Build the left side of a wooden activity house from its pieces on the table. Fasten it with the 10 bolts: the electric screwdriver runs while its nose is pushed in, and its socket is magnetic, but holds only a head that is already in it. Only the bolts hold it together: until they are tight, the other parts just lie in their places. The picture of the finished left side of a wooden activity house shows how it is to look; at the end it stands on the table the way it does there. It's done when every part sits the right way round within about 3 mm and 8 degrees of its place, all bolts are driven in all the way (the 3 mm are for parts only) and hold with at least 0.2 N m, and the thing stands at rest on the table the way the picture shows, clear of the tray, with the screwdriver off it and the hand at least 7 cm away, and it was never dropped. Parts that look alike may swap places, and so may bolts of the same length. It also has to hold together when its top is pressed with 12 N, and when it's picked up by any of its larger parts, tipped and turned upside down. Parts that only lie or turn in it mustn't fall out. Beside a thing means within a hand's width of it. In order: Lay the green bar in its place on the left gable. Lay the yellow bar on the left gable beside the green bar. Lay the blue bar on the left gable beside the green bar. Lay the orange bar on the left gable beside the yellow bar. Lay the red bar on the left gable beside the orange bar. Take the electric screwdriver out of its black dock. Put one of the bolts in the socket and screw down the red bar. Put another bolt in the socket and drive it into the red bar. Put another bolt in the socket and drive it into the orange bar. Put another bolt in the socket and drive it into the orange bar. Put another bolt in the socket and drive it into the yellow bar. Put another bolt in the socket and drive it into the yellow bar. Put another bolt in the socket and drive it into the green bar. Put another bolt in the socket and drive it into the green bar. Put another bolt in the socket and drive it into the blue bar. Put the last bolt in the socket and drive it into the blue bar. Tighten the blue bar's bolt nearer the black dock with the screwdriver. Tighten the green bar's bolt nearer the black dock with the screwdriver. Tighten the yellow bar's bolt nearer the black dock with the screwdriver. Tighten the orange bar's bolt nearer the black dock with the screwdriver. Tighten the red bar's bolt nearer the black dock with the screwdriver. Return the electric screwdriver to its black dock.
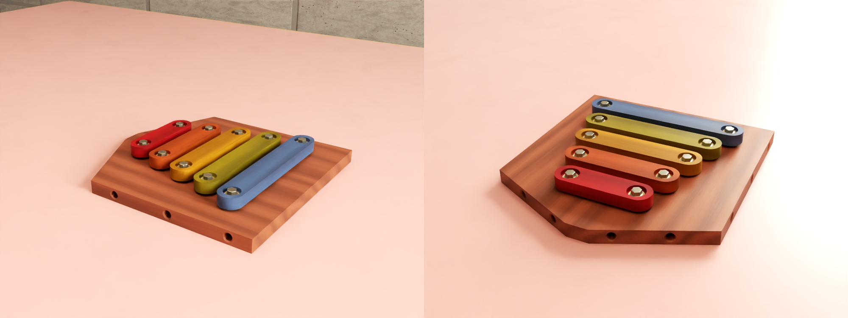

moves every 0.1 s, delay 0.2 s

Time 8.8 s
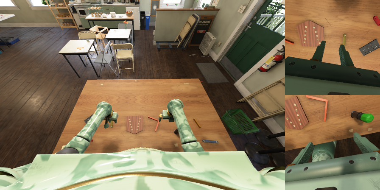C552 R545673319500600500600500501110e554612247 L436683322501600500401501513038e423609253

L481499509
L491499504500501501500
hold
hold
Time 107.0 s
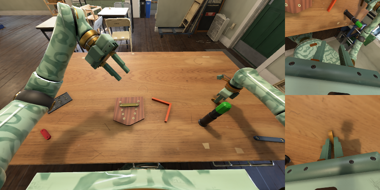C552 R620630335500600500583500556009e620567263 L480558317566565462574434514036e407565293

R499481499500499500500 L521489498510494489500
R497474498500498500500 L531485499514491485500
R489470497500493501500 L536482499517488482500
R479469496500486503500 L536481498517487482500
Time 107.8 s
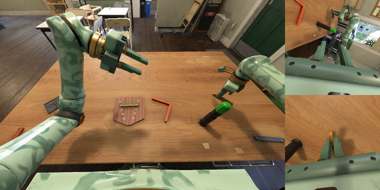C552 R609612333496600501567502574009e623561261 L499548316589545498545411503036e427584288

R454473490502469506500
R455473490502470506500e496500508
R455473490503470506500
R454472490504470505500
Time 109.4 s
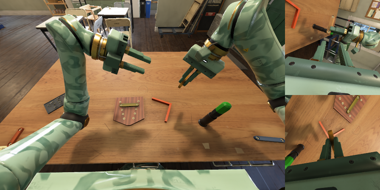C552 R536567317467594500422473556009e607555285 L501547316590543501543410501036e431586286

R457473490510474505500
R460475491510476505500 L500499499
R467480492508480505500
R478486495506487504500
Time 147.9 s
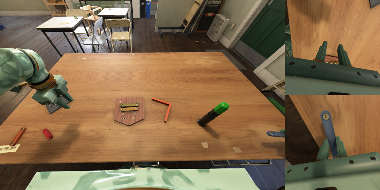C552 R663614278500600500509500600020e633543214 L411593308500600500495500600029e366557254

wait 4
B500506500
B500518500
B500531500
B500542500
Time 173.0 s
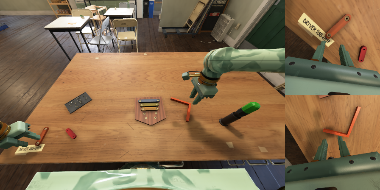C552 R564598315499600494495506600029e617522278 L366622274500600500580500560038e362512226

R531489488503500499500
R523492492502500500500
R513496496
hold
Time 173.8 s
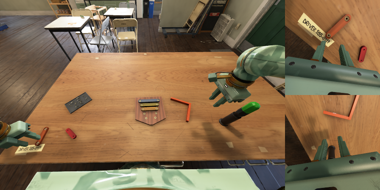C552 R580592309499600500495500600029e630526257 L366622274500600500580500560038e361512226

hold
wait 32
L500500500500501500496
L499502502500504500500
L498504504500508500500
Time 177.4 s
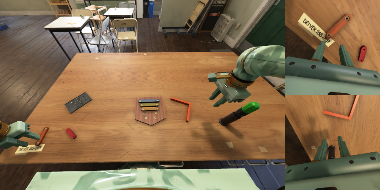C552 R581592309500600500495500600029e630526257 L366622274500600500580500560038e361512226

L495508508500515500500
L493511511500522500500
L492513514500526500500
L492514515501527500503
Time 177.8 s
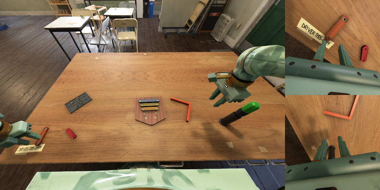C552 R581592309500600500495500600029e630526257 L365623276500600500587500549034e361515227

L493513512501524500500
L495512509500519500496
L497510505500511500500
L499509503500505500500
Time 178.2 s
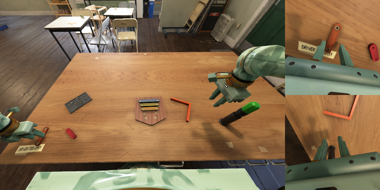C552 R581592309500600500495500600029e630525257 L362629281500600500599500515037e359524229

L499507500
L500504500
hold
L500500500501500500496
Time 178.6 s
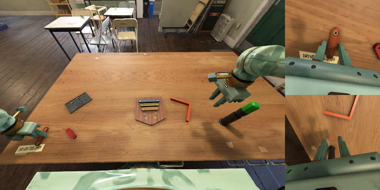C552 R581592309500600500495500600029e630525257 L361633283501600500600499504033e358529230

hold
L500500499500500500496
hold
L500499500500500500496
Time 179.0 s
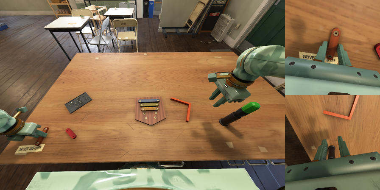C552 R581592309500600500495500600029e630526257 L361634283501600500600499504029e358529230

hold
L500499500500500500496
hold
L500500500500500500496
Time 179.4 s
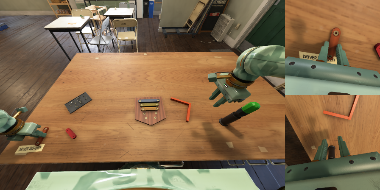C552 R581592309500600500495500600029e630526257 L361634283501600500600499504022e358529230

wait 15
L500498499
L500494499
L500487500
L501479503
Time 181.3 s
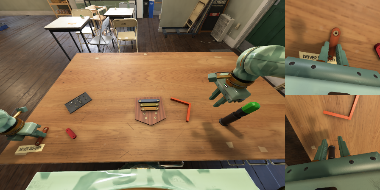C552 R581592309500600500495500600029e630525257 L361633283501600500600499504020e358529230

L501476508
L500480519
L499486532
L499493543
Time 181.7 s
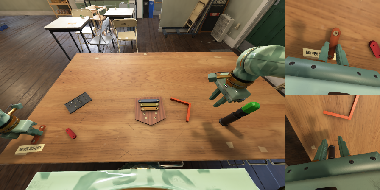C552 R581592309500600500495500600029e630525257 L361626284500600500600500504020e359524229

L499497549
L500500552
L503500550501499501500e512552532
L511500542501496501500
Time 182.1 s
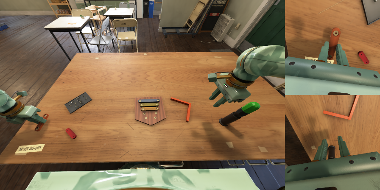C552 R581592309500600500495500600029e630525257 L361622301501600500600499504020e358538234

L521499531502493502500
L534500517503490501500
L544499507503487501500
R500499499 L551499500503485500500
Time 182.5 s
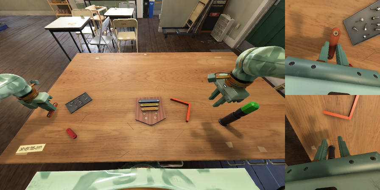C552 R581593309500600500495500600029e630526257 L365623318501600501600499509020e363556246

L553499498503484499500
L552499498503484498500
L552499498502484498500
L552499497503484498500
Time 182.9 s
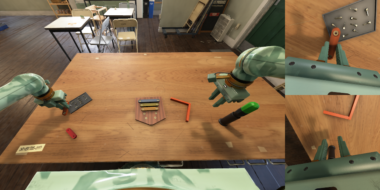C552 R581593309500600500495500600029e630526257 L385623320499600505596499529020e364558248

L553500497503484499500
L554500497503484498500
L554499498503484498500
L554499498503483498500
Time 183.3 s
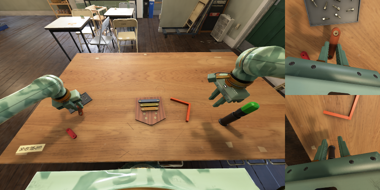C552 R581593309500600500495500600029e630526257 L407623318500600509587496550020e368563252

L553499498503484498500
L553499498503484498500
L553499498502484497500
L553498498503484497500
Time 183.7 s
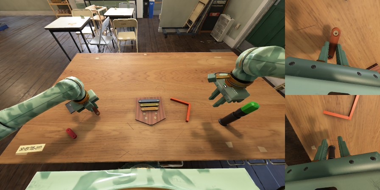C552 R581593309500600500495500600029e630526257 L429622318499599514572491568020e376571262

L553498498503484497500
L554498498503484497500
L554499498503484497500
L553500497503484497500e542513522
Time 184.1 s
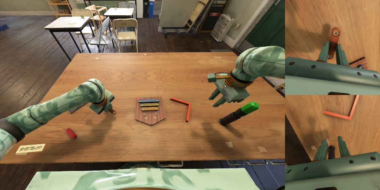C552 R581593309500600500495500600029e630526257 L451622317499598517555486583020e388577273

L552499497503484496500
L552499497503485496500
L552498497503485496500
L553498497503484496500e549504513
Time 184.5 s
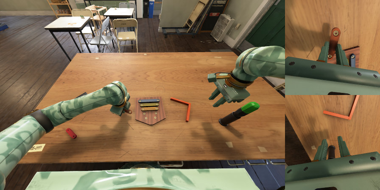C552 R580593309500600500495500600029e630526257 L473622316499598521534481592020e406582283

L552498498504484496500
L550498498504485496500
L544499497503487496500
L533501498502491496500
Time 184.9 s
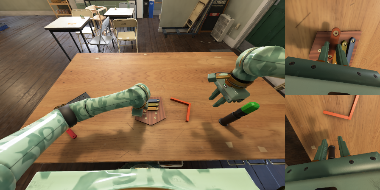C552 R580593309500600500495500600029e630526257 L495621315498597525511475596020e426583289

L521503499501494497500
L509505499
L502505499
L499504499
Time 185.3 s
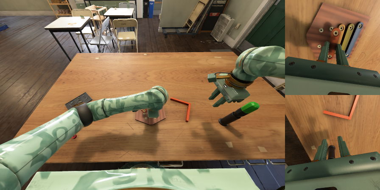C552 R580593309500600500495500600029e630526257 L509622314499596528496472596020e439583290

L499503499
hold
hold
hold
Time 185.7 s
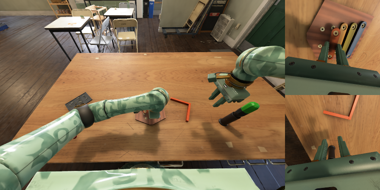C552 R580593309500600500495500600029e630526257 L510624314499596528495472596020e440584289

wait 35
L500501500
L499503500501500501500
L498507499
L498510499
L498510500
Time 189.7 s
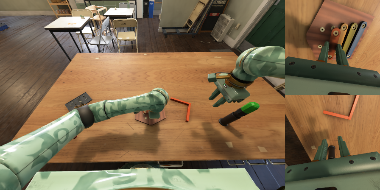C552 R580593309500600500495500600029e630526257 L510625314499596528495472596020e440584288

L499508500
L499506499
L500504499
L500502499
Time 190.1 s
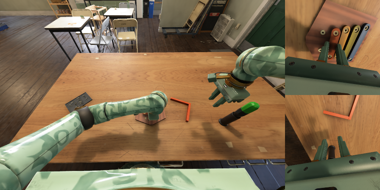C552 R580593309500600500495500600029e630526257 L509629314498596528496472596020e439586287

hold
L500500500500500500515
L499500500500500500509
hold
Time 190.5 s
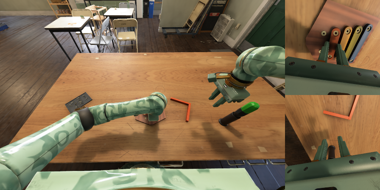C552 R580593309500600500495500600029e630526257 L509630314498596528496472596020e439586287

L500499500
hold
hold
hold
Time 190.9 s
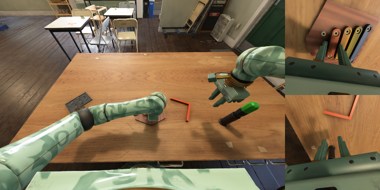C552 R581593309500600500495500600029e630526257 L509630314498596528496472596029e439586287

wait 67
L499496500
L499491500
L497483499
L495477498499500500509e497494506
L485477495499502501500
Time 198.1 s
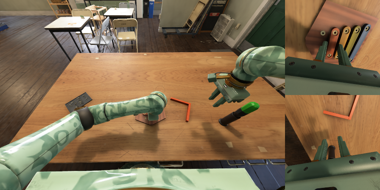C552 R580593309500600500495500600029e630526257 L509628314498596528496471596029e439586287

L473484492498505502500
L462491489497507502500
L454497486496508502500
L449500486495508502500e451501488
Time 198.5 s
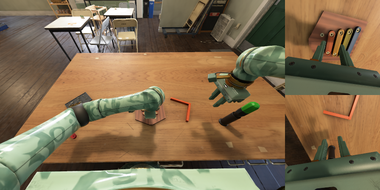C552 R580593309499600500495500600029e630526257 L503620312498596527499473596038e433583290

L448502486495508502500
L448503486495509502500
L447503485496509503500
L447502485496509503500e451495472
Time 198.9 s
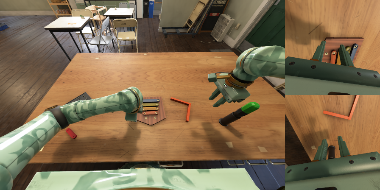C552 R581593309499600500495500600029e630526257 L483619307499598522511478597038e414583285

L447502485495509502500
L448502486495509502500
L448502486495509502500
L449502486496509501500
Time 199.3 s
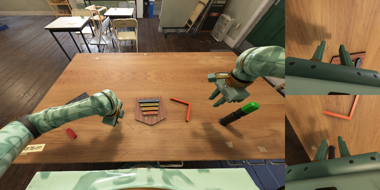C552 R581593309499600500495500600029e630526257 L462620301499599517524484596038e393581275

L448502485496509501500e460479458
L448502485496509501500
L448501486496509501500
L447501486496509501500
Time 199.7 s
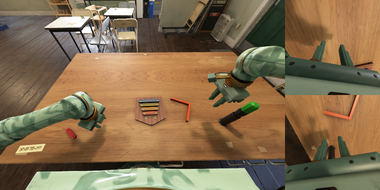C552 R581593309499600500495500600029e630526257 L440621296500599511537490592038e375573258

L448501486496509501500
L450502486496509500500
L452502487496508500500
L460501489497507500500
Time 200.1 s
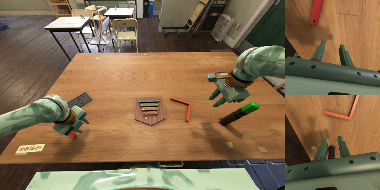C552 R581593309500600500495500600029e630526257 L419621290500600505548496587038e363556242

L471500492498505500500
L484500494499503500500
L493500497
L499500499
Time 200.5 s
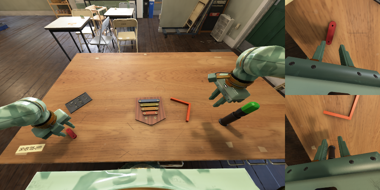C552 R581593309500600500495500600029e630526257 L402622286500600501557499582038e358539234

hold
hold
hold
hold
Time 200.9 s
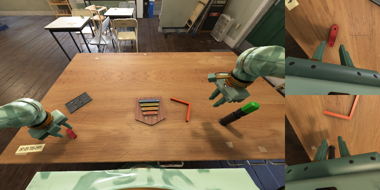C552 R581593309500600500495500600029e630526257 L400622285500600501558499582038e358537233

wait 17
L500499500500500500496
L501501499
L502505498
L503510496499501500500
L505515495
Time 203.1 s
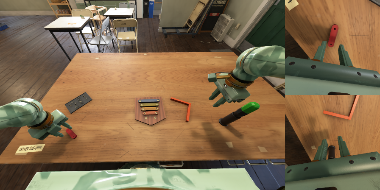C552 R581593309500600500495500600029e630526257 L401622285500600501558499582034e358538233

L506519494500501500500
L506519495500501500503
L504515496
L502512498500500501496
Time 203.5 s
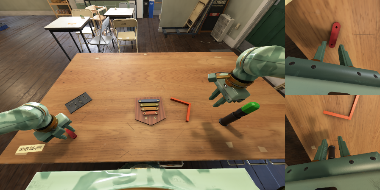C552 R581593309500600500495500600029e630526257 L402628283500600500559500581034e359542234

L500508499
L500505500
L500502500
L500501500
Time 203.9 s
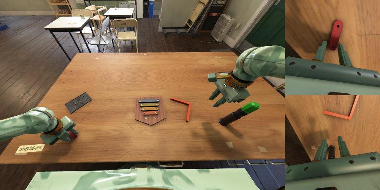C552 R581593309500600500495500600029e630526257 L403634282500600500559501581033e359546235

hold
hold
L500499500500500500496
hold
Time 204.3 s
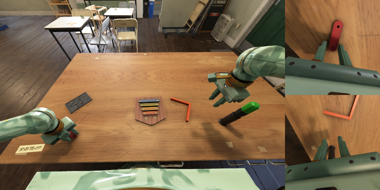C552 R581593309500600500495500600029e630526257 L404634282500600500559501581033e359547235

L500500500500500500496
hold
L500500500500500500496
hold
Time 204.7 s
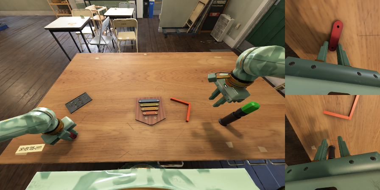C552 R581593309500600500495500600029e630526257 L404634282500600500559501581025e359547235

L500499500501500500496
hold
L500500499500500500496
L500500499
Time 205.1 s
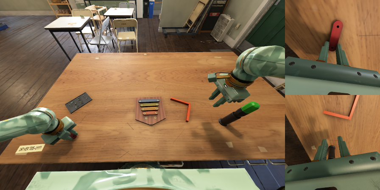C552 R581593309500600500495500600029e630526257 L404634283500600500559500581020e359547235

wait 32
R499499500500500500507 L500499500
R492499500500498504500 L500495500
R482498500501496510500 L500489500
R467497501501493519500 L500481502
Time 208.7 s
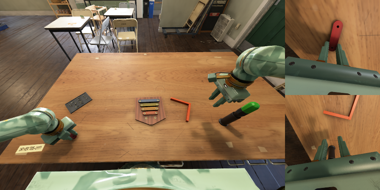C552 R580593309500600500495500600035e630525257 L404634282500600500559500581020e359547235

R454496502502490526500 L500476506
R445494503503489531500 L500478517
R442492503504488534500e499508503 L500484528
R441491503506488535500 L500491540
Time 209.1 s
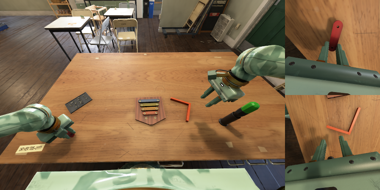C552 R568592310476597500486496599036e630527258 L403627284499600500559500581020e359543235

R442490503508490535500 L500496548
R442491503509491535500 L501500552
R443489504510492536500 L502499552501500499500
R444488504511493535500 L508496543501500496500
